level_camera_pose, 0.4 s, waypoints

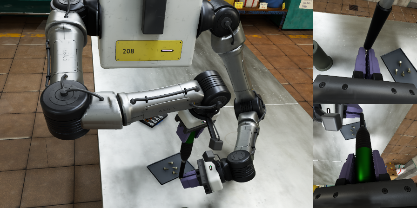R 138 573 678, -15 96 23, -85 -1 -53, 31. L 157 764 673, -91 41 -5, -6 0 100, 4. Base. Camera 867, 5 58 81, 100 -9 0
R534643420485596523415499447031 L539691418409541495494500600004 B500500500

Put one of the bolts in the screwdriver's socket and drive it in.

R535642419486596523415500447000 L539691418409541495494500600000
